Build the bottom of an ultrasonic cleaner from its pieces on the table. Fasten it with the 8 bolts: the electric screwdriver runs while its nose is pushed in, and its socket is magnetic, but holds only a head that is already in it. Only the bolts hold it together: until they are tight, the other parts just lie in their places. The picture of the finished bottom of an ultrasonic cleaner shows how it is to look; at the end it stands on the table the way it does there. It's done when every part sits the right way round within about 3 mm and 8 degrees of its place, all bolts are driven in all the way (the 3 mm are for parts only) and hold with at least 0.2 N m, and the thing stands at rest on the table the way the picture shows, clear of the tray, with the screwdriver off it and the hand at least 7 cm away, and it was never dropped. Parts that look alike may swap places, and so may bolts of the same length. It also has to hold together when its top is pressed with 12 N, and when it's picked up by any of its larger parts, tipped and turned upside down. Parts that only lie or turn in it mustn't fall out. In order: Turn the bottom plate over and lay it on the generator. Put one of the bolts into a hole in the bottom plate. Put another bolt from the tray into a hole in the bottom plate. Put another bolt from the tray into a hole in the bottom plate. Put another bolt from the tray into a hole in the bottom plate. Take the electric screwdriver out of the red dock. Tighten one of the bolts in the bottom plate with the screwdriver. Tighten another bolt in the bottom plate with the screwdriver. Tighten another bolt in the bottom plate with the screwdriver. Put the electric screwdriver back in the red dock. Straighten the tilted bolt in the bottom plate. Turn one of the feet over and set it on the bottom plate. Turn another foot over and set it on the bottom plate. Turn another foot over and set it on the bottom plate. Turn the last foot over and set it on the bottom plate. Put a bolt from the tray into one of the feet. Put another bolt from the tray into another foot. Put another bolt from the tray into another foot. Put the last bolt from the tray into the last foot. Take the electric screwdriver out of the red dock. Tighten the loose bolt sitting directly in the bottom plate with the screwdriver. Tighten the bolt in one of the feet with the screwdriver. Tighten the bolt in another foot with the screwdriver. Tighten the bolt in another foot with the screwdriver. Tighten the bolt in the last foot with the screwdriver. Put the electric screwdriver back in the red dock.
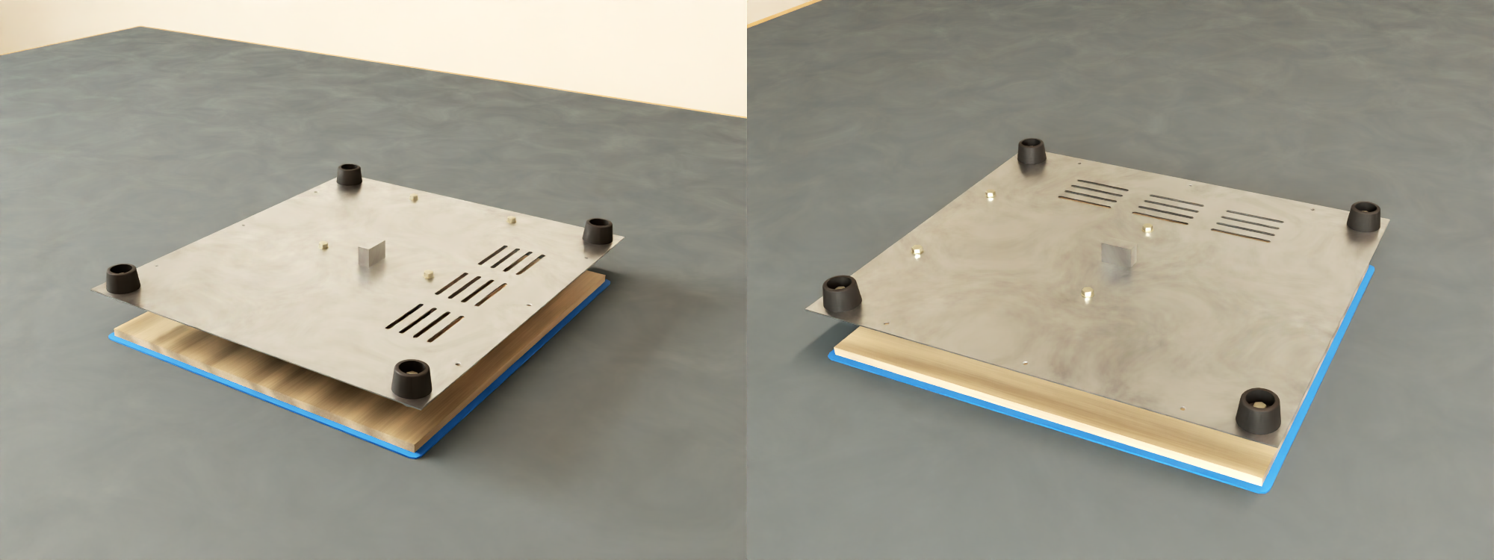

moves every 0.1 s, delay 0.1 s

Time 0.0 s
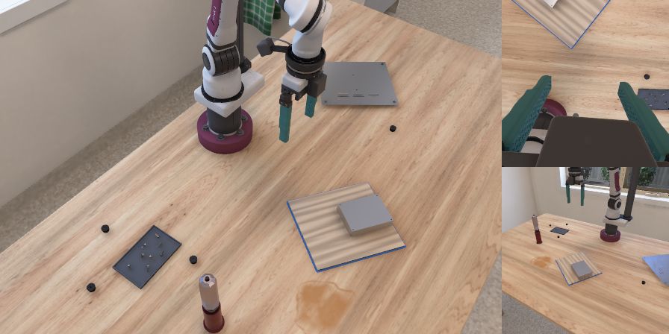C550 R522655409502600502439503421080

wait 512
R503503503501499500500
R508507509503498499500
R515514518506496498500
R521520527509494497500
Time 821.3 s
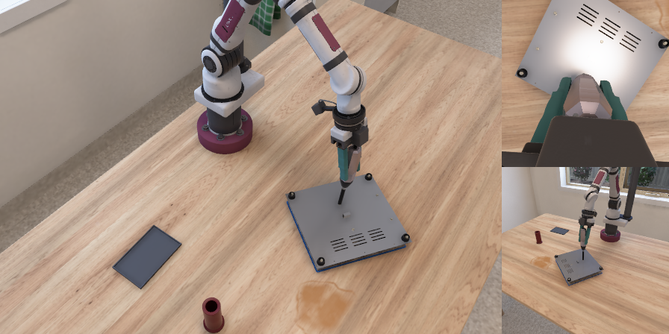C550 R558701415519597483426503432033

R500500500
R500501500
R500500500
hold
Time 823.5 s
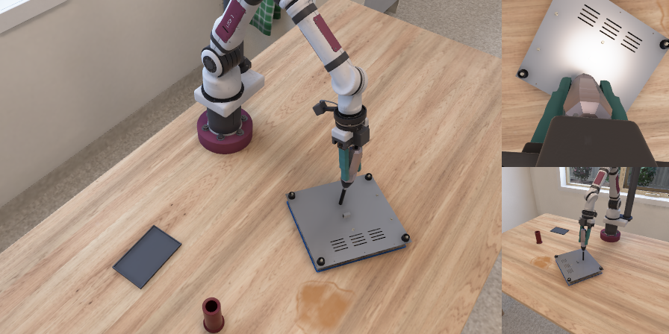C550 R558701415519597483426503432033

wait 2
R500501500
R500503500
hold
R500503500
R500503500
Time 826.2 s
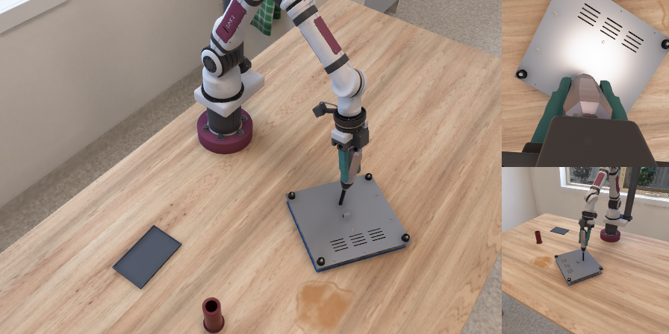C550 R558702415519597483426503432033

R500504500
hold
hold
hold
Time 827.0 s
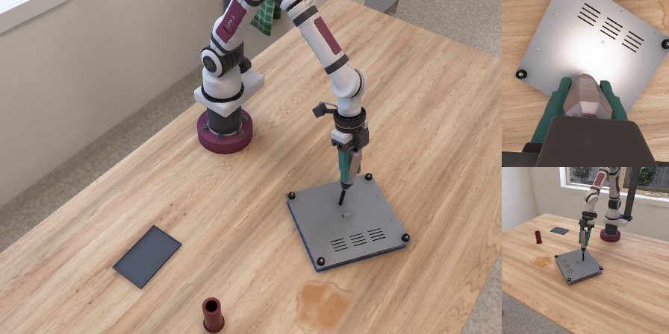C550 R558703415519597483426503432033

hold
hold
hold
R500504500
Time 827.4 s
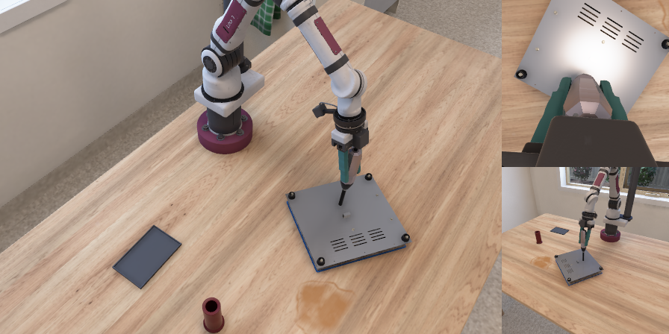C550 R558703415519597483426503432033

hold
hold
hold
hold
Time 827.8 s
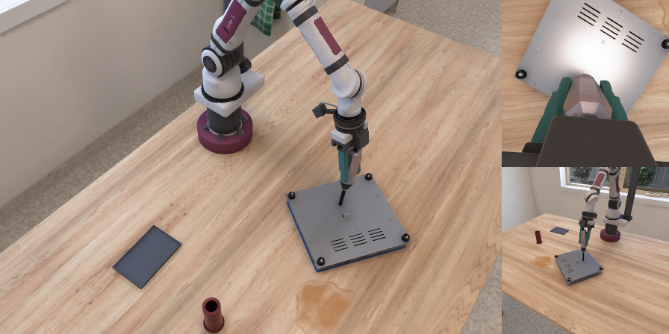C550 R558703415519597483426503432033

hold
hold
R500504500
hold
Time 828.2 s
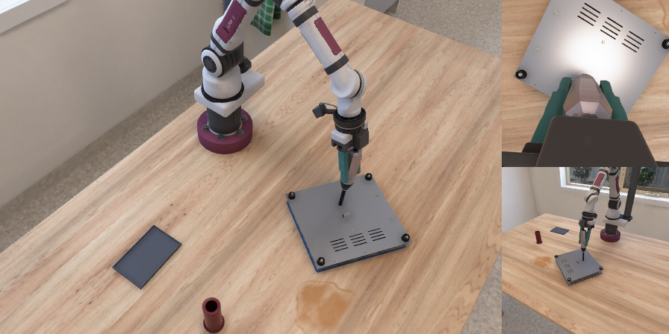C550 R558703415519597483426503432033

hold
hold
hold
hold
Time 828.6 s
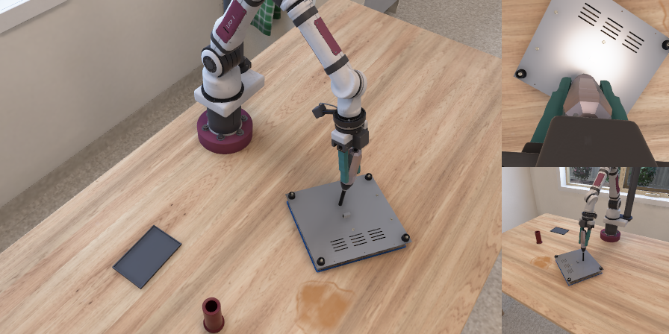C550 R558703415519597483427503432033

hold
hold
hold
hold
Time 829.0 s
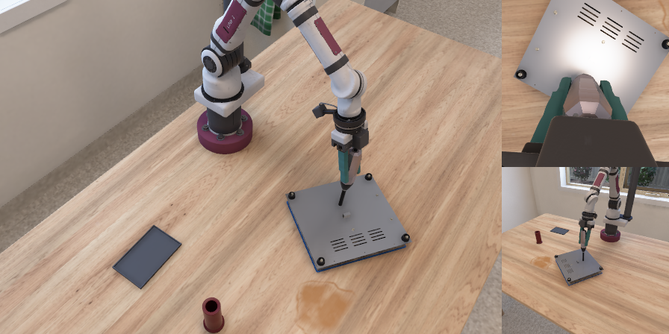C550 R558703415519597483426503432033

hold
hold
hold
hold
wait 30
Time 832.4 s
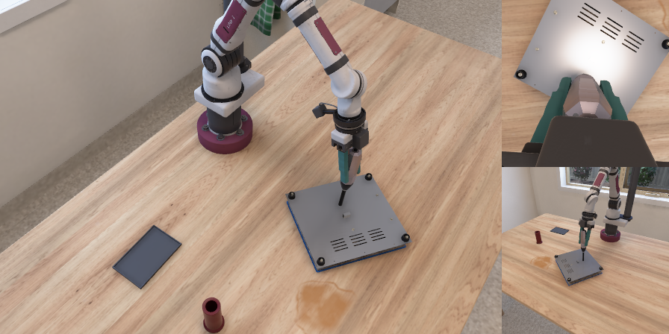C550 R558703415519597483426503432033

hold
hold
hold
hold
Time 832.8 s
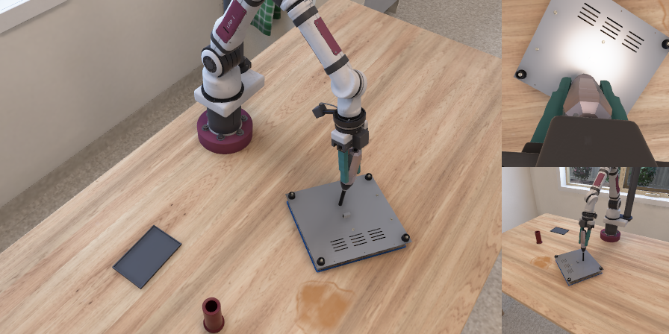C550 R558703415519597483426503432033

hold
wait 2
R499498500
R499489500
R489483502501500501500
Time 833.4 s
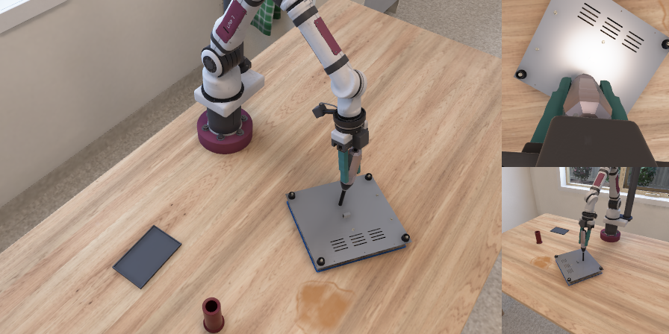C550 R558703415519597483426503432033

R473479505
R459483508
R452487509
R450490509
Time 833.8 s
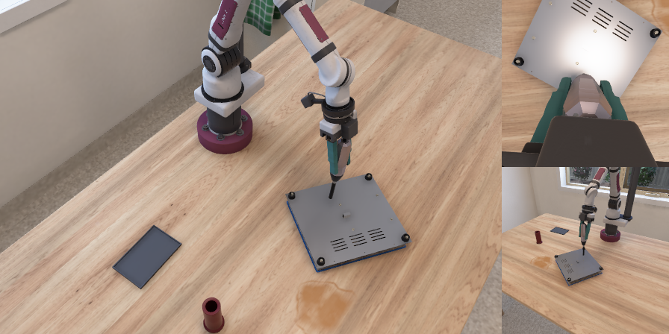C550 R549696417519597484427503432033

R453491509
R462494508
R473497506
R485499503
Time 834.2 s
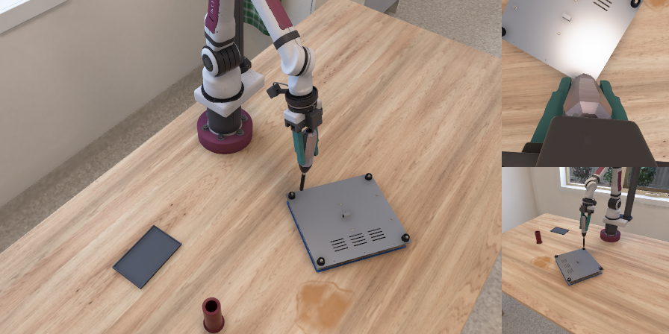C550 R530693421519597484427503432033

R494499501
hold
hold
hold
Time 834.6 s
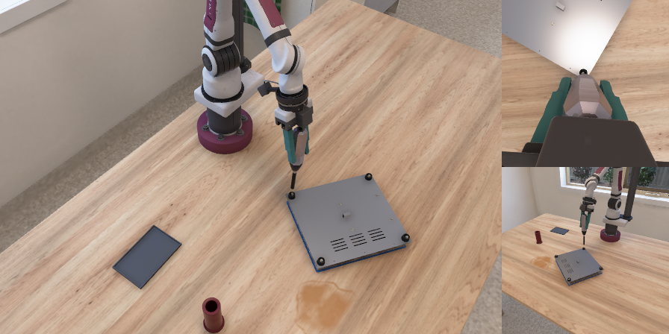C550 R527693422518597484426503432033

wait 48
R500501501
R501504501
R502506501
R501507501
R500506500
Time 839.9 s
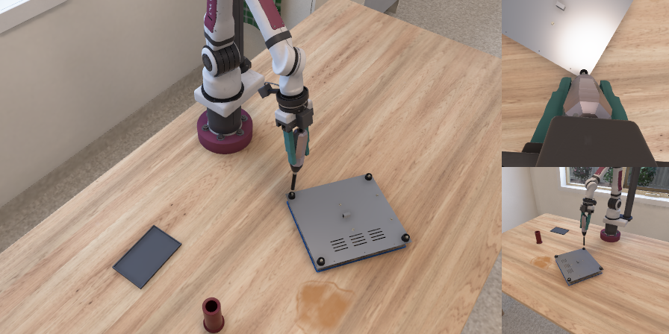C550 R527695422518597484426503432033

R500505500
R500505500
R500505500
hold
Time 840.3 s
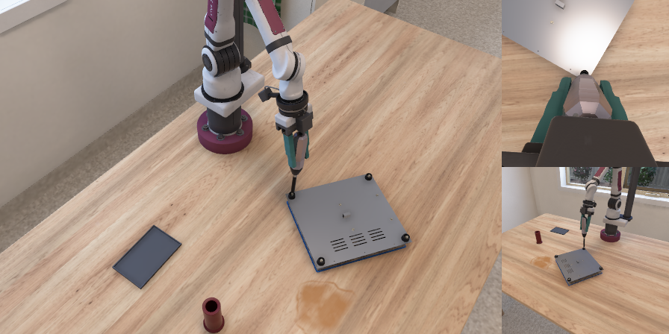C550 R527697422518597484426503432033

R500500500
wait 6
R500500500
hold
R500500501
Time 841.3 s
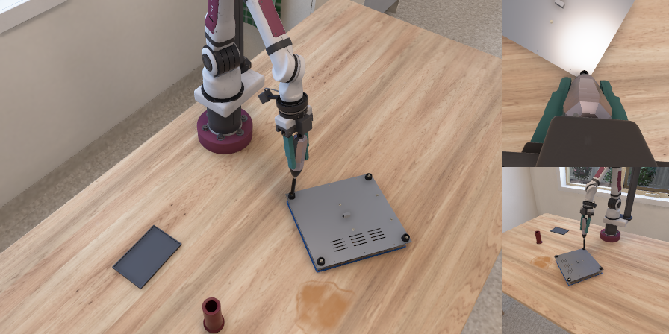C550 R527698422518597484426503432033

R500500501
R500500500
R500500500
R500500500
